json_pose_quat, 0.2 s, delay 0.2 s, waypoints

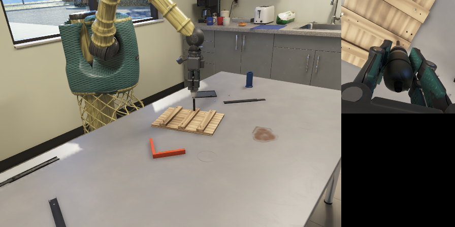R 642 -440 925, -5 -2 -100, 2 100 -2, 33. Base. Camera 831 -1717 1374, -22 88 -42, 98 21 -6
{"arm": {"position": [0.642, -0.440, 0.925], "rotation": [0.024, -0.010, -1.000, 0.008], "gripper": 0.033}, "base": [0.000, 0.000, 0.000]}

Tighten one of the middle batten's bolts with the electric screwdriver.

{"arm": {"position": [0.642, -0.440, 0.923], "rotation": [0.023, -0.010, -1.000, 0.008], "gripper": 0.023}, "base": [0.000, 0.000, 0.001]}
